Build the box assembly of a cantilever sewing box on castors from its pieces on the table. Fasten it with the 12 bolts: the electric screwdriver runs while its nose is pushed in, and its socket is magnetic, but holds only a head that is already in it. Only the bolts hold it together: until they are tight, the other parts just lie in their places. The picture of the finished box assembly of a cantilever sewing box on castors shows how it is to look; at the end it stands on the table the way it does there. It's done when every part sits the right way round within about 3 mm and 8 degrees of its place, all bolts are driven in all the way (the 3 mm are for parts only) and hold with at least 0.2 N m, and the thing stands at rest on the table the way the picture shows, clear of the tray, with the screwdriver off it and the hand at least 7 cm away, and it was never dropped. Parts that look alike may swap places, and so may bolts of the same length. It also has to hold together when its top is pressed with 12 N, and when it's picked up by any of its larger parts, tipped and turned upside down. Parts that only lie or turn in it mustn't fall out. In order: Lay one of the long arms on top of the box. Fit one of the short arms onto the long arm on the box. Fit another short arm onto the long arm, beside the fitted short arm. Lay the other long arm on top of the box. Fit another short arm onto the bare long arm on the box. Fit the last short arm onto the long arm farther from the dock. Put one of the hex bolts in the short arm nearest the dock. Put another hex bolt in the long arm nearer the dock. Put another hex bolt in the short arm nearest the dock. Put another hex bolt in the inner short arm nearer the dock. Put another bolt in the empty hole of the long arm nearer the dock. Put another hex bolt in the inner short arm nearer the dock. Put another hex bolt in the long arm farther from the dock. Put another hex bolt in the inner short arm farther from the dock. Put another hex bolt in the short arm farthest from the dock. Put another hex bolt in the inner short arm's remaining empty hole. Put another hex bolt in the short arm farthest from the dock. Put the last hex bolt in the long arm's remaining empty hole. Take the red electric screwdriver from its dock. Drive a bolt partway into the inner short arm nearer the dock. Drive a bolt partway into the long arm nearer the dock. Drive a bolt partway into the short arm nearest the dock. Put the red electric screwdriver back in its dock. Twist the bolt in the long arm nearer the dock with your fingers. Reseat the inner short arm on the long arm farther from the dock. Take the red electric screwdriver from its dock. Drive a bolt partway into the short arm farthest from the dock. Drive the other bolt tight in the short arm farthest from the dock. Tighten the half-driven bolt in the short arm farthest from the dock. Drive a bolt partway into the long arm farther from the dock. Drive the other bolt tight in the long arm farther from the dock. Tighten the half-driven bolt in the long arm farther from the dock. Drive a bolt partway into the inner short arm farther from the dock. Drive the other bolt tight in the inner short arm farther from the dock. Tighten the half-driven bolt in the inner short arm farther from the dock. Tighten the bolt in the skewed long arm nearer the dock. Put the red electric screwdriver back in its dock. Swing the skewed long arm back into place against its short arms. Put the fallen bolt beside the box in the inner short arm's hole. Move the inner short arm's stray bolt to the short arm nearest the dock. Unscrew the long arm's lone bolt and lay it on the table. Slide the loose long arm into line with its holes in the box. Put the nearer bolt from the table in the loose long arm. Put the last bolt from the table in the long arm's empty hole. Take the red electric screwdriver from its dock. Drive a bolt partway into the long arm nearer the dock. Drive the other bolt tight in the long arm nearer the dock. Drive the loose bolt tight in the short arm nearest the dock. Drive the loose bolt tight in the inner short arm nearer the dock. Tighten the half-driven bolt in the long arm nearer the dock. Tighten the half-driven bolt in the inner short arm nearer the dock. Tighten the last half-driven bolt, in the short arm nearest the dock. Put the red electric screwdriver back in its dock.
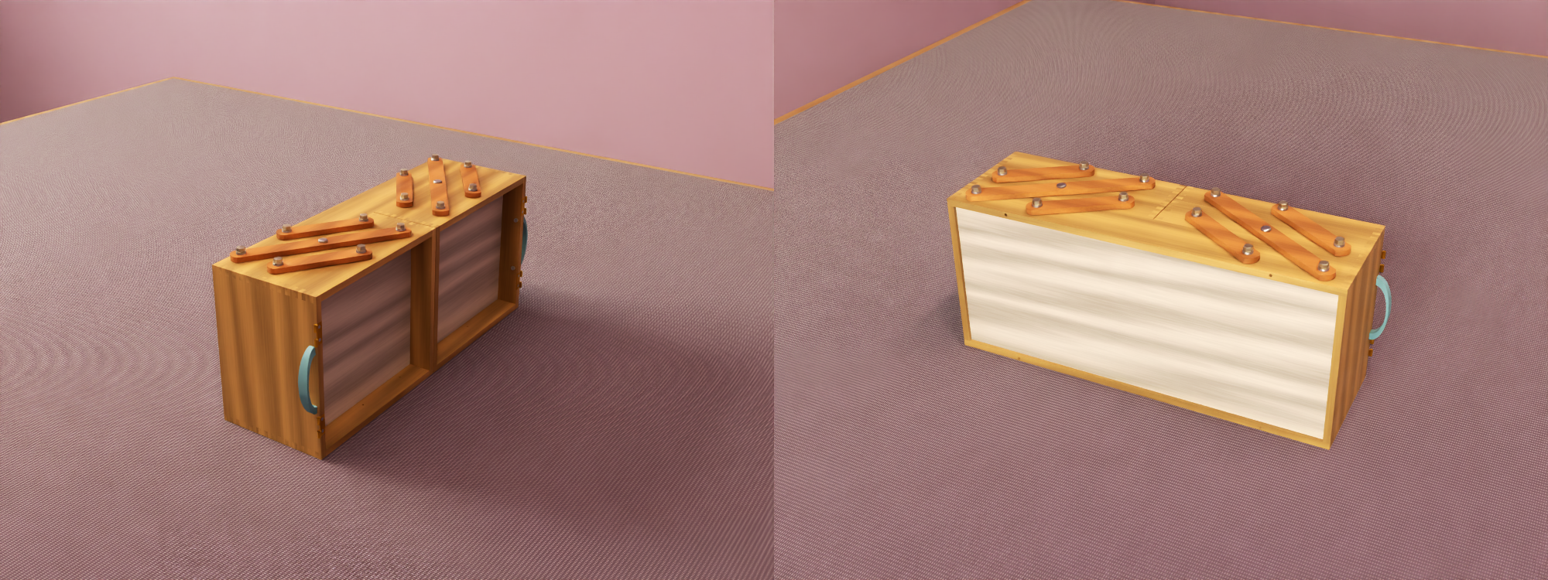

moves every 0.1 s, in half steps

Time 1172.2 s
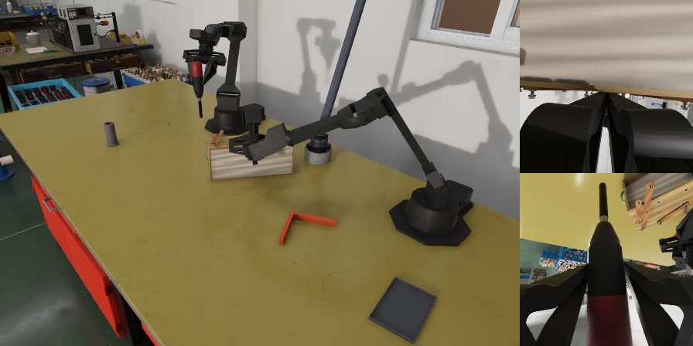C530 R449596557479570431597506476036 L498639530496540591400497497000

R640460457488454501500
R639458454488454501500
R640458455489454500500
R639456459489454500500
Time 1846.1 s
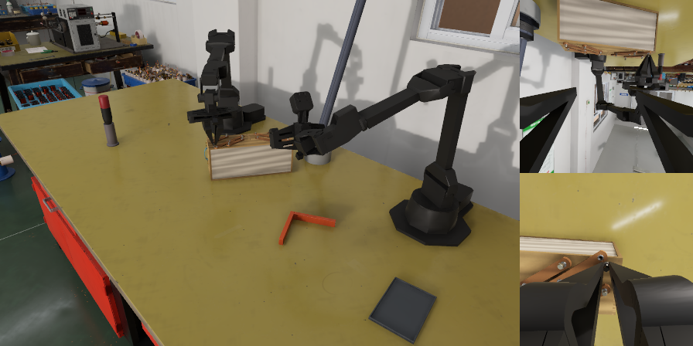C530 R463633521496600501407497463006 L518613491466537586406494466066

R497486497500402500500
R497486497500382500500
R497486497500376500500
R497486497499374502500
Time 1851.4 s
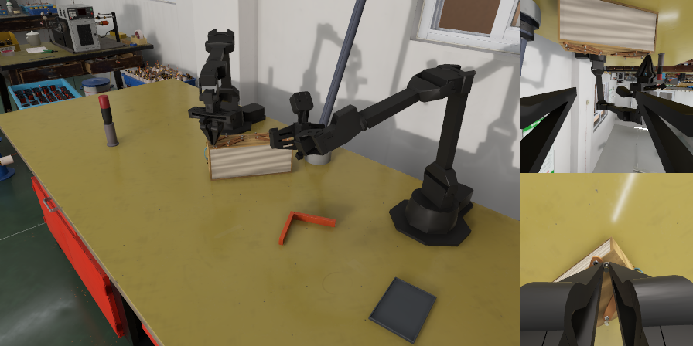C530 R463633521498600502406497534006 L518613491466537586406494466066

hold
hold
hold
hold
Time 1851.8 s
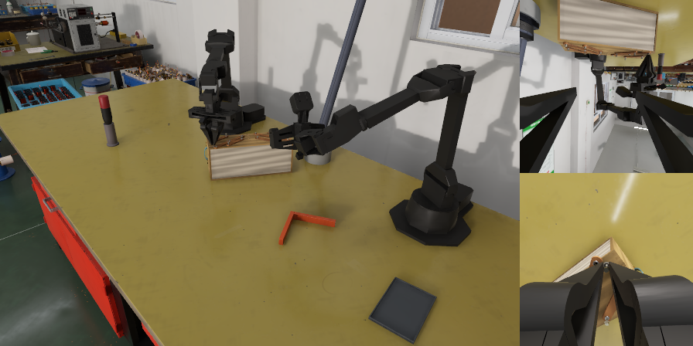C530 R463633521498600502406497534006 L518613491466537586406494466066

hold
hold
hold
hold
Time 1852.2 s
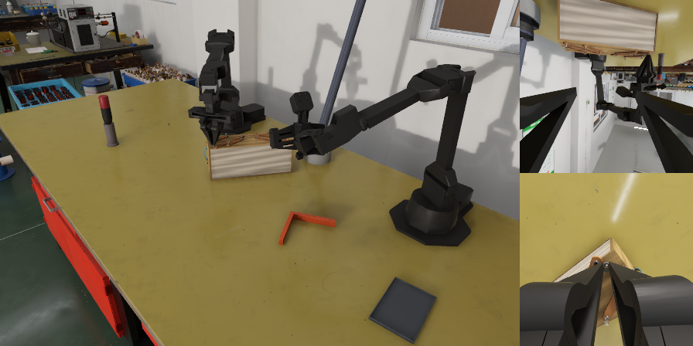C530 R463633521498600502406497534006 L518613491466537586406494466066

hold
hold
hold
hold
hold
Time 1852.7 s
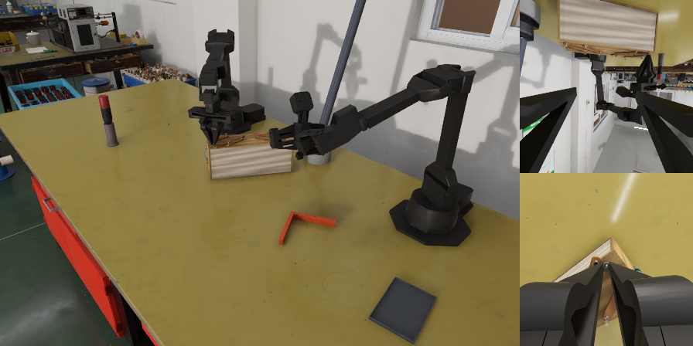C530 R463633521498600502406497534006 L518613491466537586406494466066

hold
hold
hold
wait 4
R498486495496500500515
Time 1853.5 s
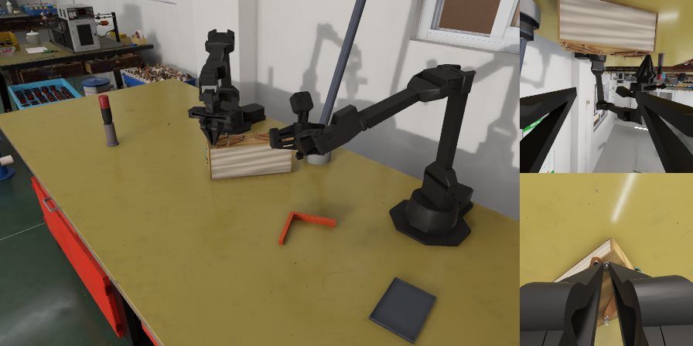C530 R463633521498600502406497534006 L518613491466537586406494466066

R498486495496500500507
hold
hold
R498482495496502500500
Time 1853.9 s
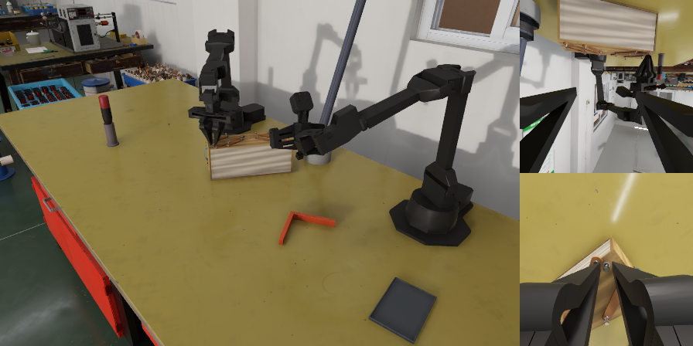C530 R463633521498600502406497534013 L518613491466537586406494466066

R501472494493514501500
R502462495488530501500
R503454493486554502500
R503448493483576503500
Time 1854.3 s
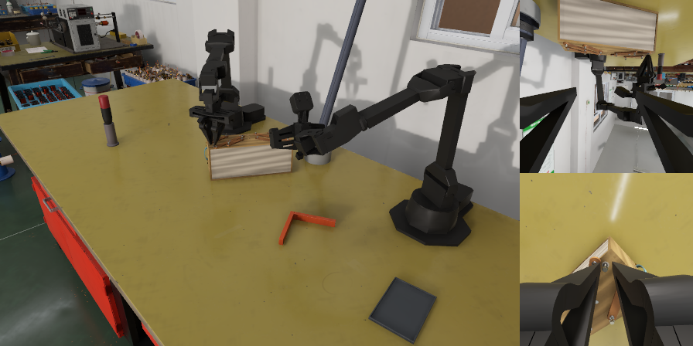C530 R463633521497600502412497548013 L518613491466537586406494466066

R503448493483598503500
R503456493485612504500
R504466491486620502500
R506472492487622501500
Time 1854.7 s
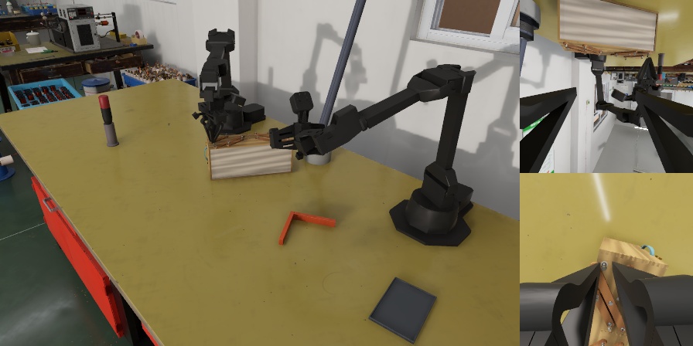C530 R462631521495600501449497586013 L518613491466537586406494466066

R507476490487622501500
R507478490488624501500
R507480490489624500500
R507482490489624500500
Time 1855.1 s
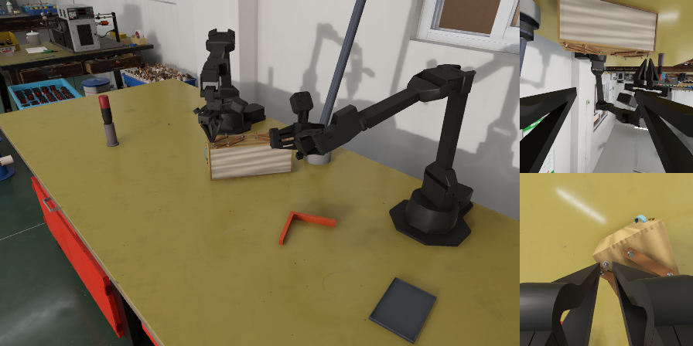C530 R462631521495600501519500598013 L518613491466537586406494466066

R506484492489624500500
R504482491489626500500
R504480491487624499500
R503476493487626499500
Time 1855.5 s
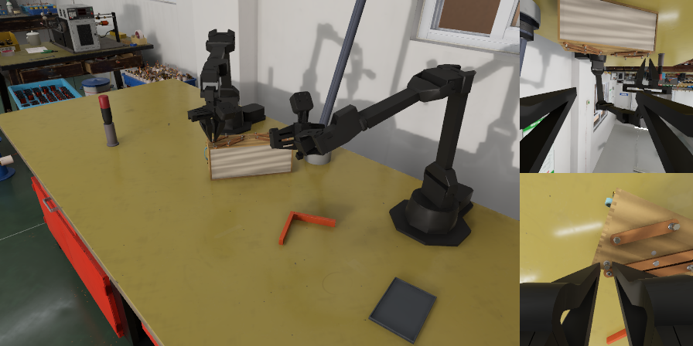C530 R463631521495600501585504552013 L518613491466537586406494466066

R501472494486626498500
R498468495486628498500
R495466498486626498500
R494466499486626498500
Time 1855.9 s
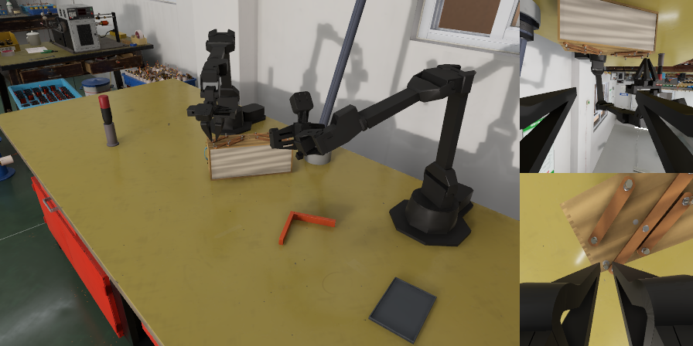C530 R463631521495600502598505481013 L518613491466537586406494466066

R494466499486626498500
R493468501486628498500
R494472499486628498500
R494474499488628497500
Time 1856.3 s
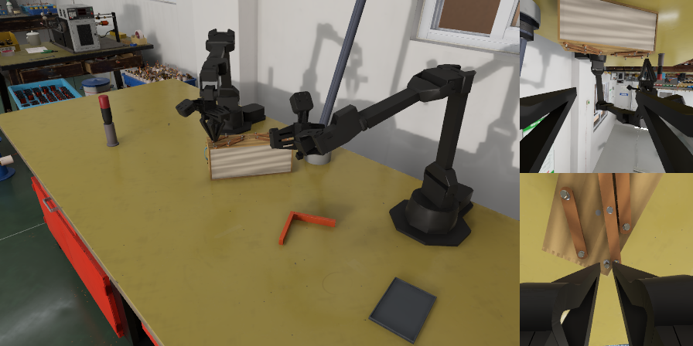C530 R463630521496600501560503420013 L518613491466537586406494466066

R496476500488628497500
R496480500490626498500
R498484499492626499500
R501488498493626501500
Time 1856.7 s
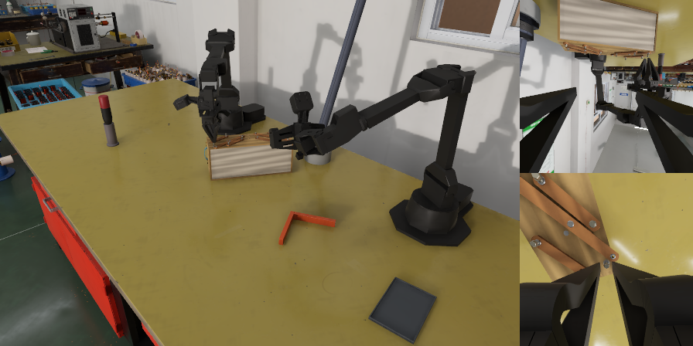C530 R463631521497600501491500400013 L518613491466537586406494466066

R501492498493626501500
R503494497495622502500
R505496498495614502500
R507498499495600502500
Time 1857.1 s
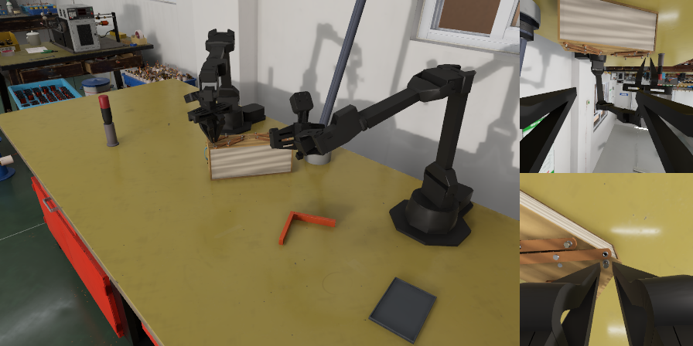C530 R462631521496600501427498432013 L518613491466537586406494466066

R507496499493578501500
R507500499496554500500
R505498498496530500500
R505496498
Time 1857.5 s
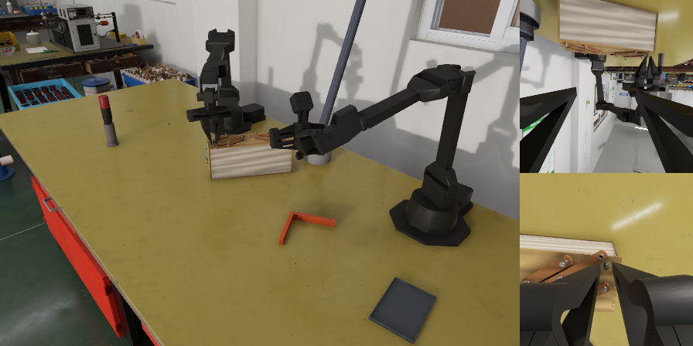C530 R463632521496600501407497463013 L518613491466537586406494466066

R505498498
hold
hold
hold
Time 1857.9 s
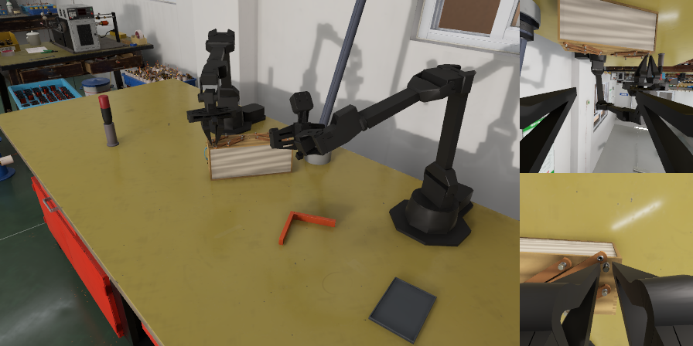C530 R463633521496600501407497465013 L518613491466537586406494466066

hold
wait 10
R504492500497500501487
hold
hold
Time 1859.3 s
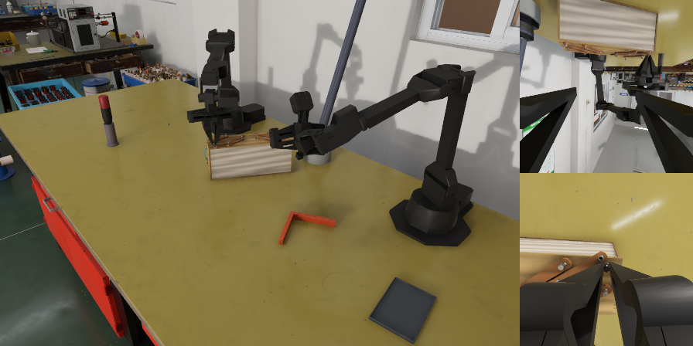C530 R463633521496600501407497465006 L518613491466537586406494466066

hold
hold
hold
hold
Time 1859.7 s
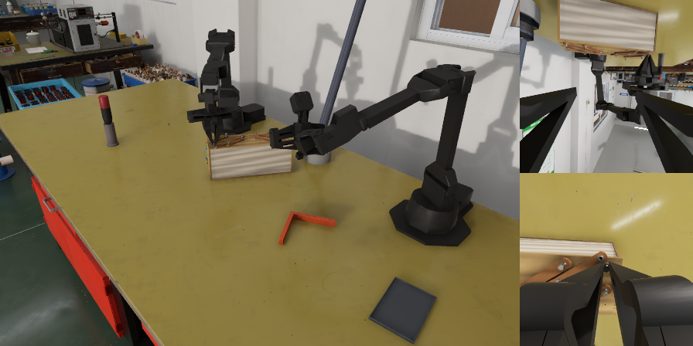C530 R463633521496600501407497465006 L518613491466537586406494466066

hold
hold
hold
hold
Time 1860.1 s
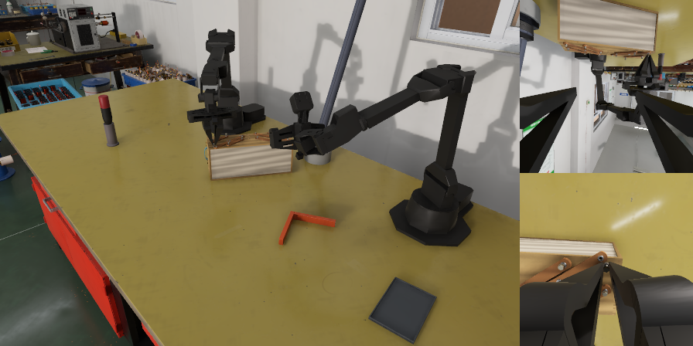C530 R463633521496600501407496465006 L518613491466537586406494466066

hold
hold
R504490500498492499500
R505490498500456500500
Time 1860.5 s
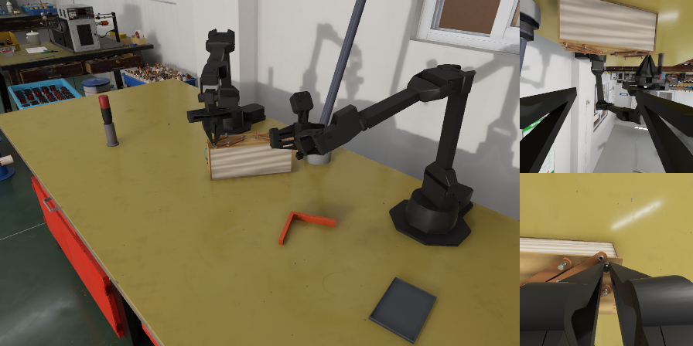C530 R463633521496600501407497463006 L518613491466537586406494466066

R505490498500414500500
R505490498502386501500
R505490498502376501500
R505488498500372500500
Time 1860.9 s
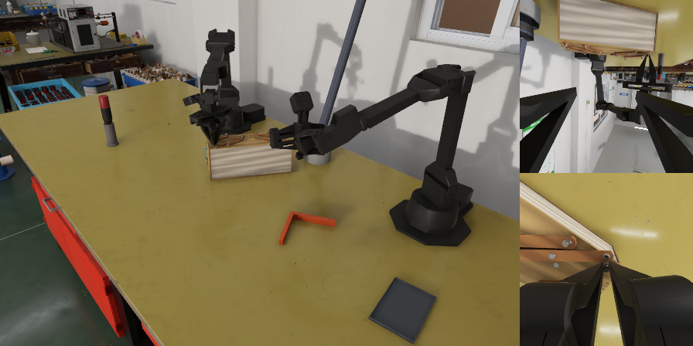C530 R463633521496600501447498415006 L518613491466537586406494466066

R505488498500372500500
R505488498499372502500
R504488500499372502500
R504488500500372500500
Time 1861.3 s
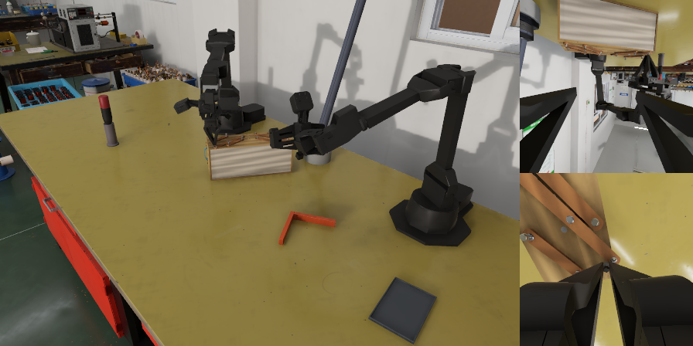C530 R463633520496600500509500400006 L518613491466537586406494466066

R504490500500372500500
R504488500500372500500
R504488500500374500500
R504488500500374500500
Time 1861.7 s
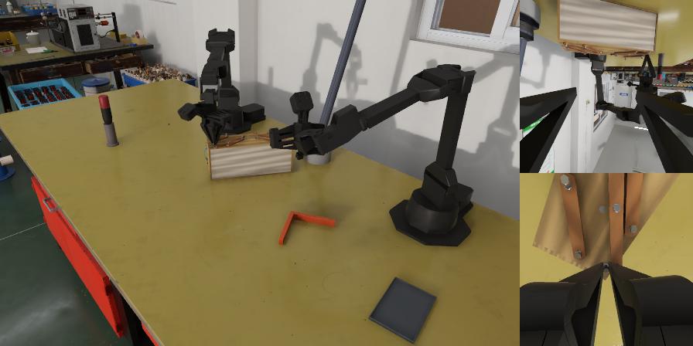C530 R463633520496600499581502441006 L518613491466537586406494466066

R504488500500372500500
R504488500500372500500
R504488500500372500500
R504488500500374500500
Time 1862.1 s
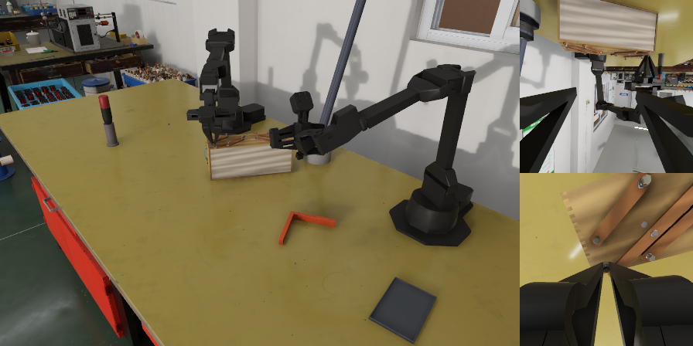C530 R463633520497600498599503511006 L518613491466537586406494466066

R504488500500374500500
R504488500502372501500
R504488500502372501500
R504488500502372501500
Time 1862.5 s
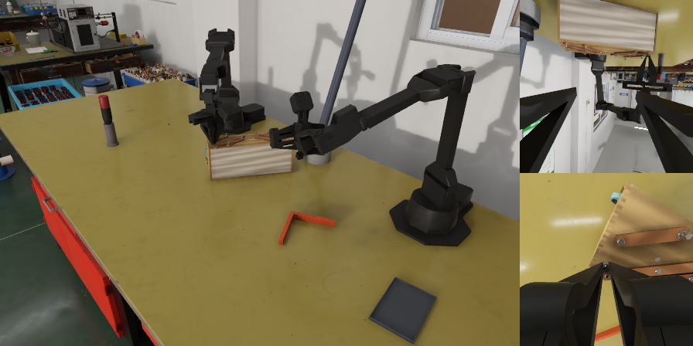C530 R463633520498600499565502576006 L518613491466537586406494466066

R504488500502374501500
R503488499503374499500
R503488499503374499500
R503488497503374499500
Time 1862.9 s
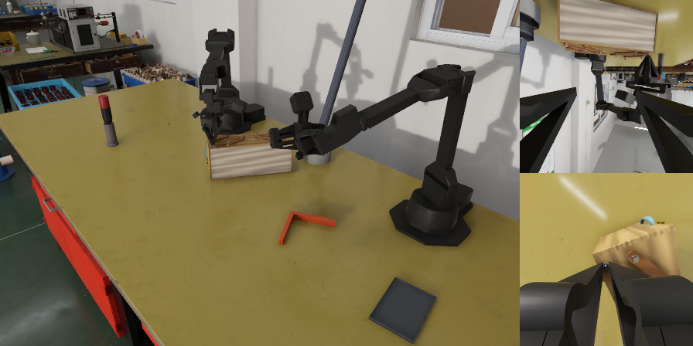C530 R463633521498600500497500600006 L518613491466537586406494466066

R503488497502374501500
R503488497502372501500
R503488497502372501500
R503488497502372501500
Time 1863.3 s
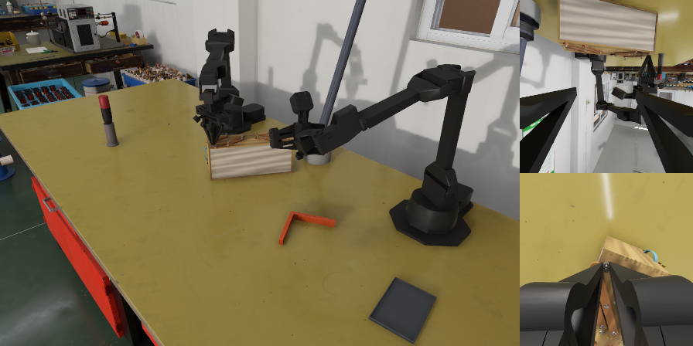C530 R463633521498600501430498572006 L518613491466537586406494466066

R503488497502382501500
R503488497499418502500
R503488497499456502500
hold
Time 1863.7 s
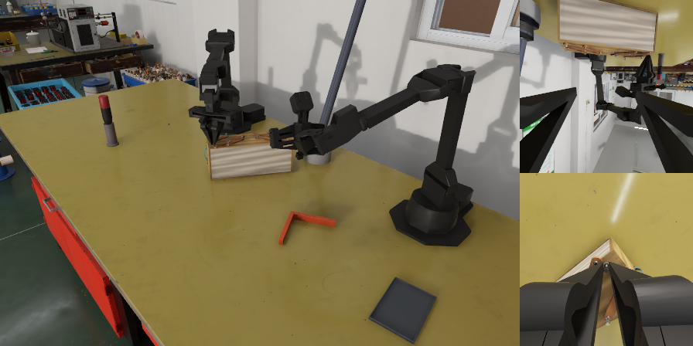C530 R463633521497600501407497535006 L518613491466537586406494466066

hold
hold
hold
hold
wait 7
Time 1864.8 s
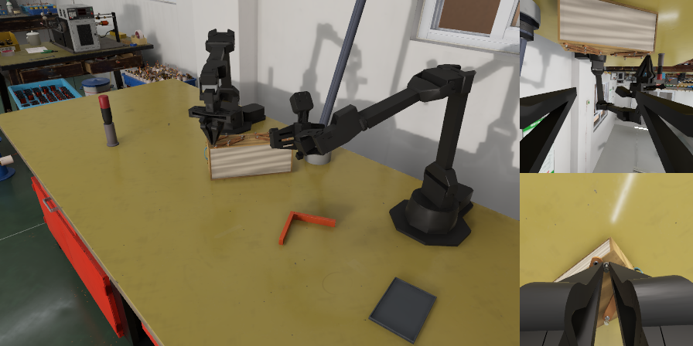C530 R463633521497600502406497535006 L518613491466537586406494466066

hold
R504486495496498500500
R502480495
R502474495494500499500
R501466494491500500500
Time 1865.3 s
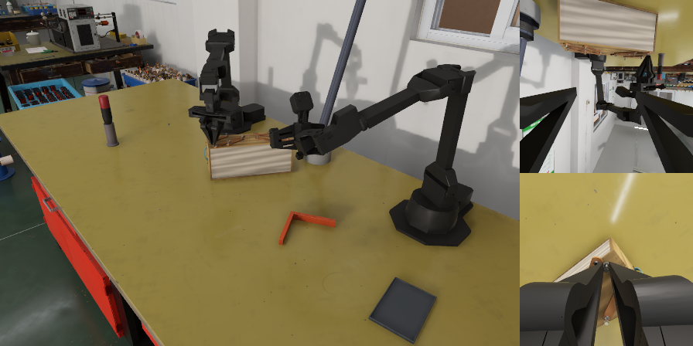C530 R463633521497600502406497535006 L518613491466537586406494466066

R501460494
R501454494489500500500
hold
R501454492
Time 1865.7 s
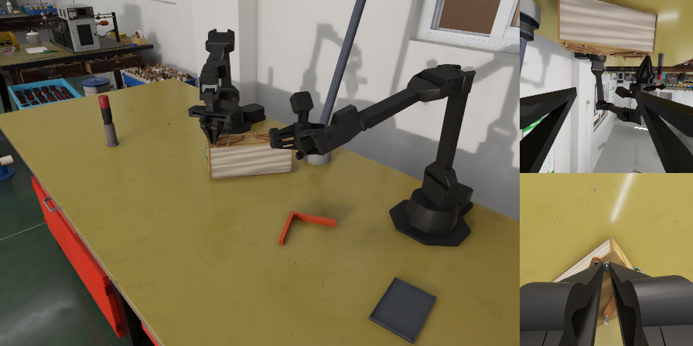C530 R463633521497600502406496535006 L518613491466537586406494466066

hold
hold
hold
R500456491
